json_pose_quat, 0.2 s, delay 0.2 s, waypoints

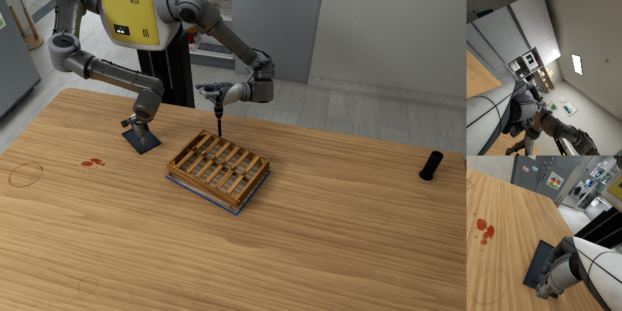R 497 161 813, 12 6 -99, -67 -73 -12, 0, tips 18 41 122, 19 60 124, 7 47 80, -11 43 71. L 419 383 1057, -5 -98 17, -99 3 -13, 0, tips 25 -83 120, 25 -85 101, 5 -35 63, -12 -32 58. Base. Camera 1395 764 1816, -66 -18 -73, -25 97 -1
{"right": {"position": [0.497, 0.161, 0.813], "rotation": [0.049, -0.929, 0.363, -0.043], "gripper": 0.000, "thumb": [0.018, 0.041, 0.122], "index": [0.019, 0.060, 0.124], "middle": [0.007, 0.047, 0.080], "ring": [-0.011, 0.043, 0.071]}, "left": {"position": [0.419, 0.383, 1.057], "rotation": [0.520, 0.412, -0.494, 0.562], "gripper": 0.000, "thumb": [0.025, -0.083, 0.120], "index": [0.025, -0.085, 0.101], "middle": [0.005, -0.035, 0.063], "ring": [-0.012, -0.032, 0.058]}, "base": [0.000, 0.000, 0.000]}

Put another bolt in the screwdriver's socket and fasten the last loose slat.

{"right": {"position": [0.498, 0.157, 0.792], "rotation": [0.049, -0.927, 0.369, -0.045], "thumb": [0.018, 0.041, 0.123]}, "left": {"rotation": [0.519, 0.413, -0.496, 0.561], "thumb": [0.028, -0.095, 0.110], "index": [0.025, -0.078, 0.100], "middle": [0.006, -0.040, 0.061], "ring": [-0.013, -0.035, 0.054]}, "base": [0.000, -0.001, 0.000]}
